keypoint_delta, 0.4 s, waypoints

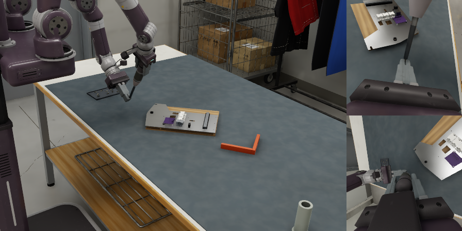R -114 615 1645, -12 84 54, 66 47 -59, 39. L -187 783 1714, 51 67 -54, -72 0 -69, 2. Base. Camera 845, 1 45 89, 100 -2 0

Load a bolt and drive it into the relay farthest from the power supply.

R499498498508504496495495507 L500498500505499502499499496 B500500500
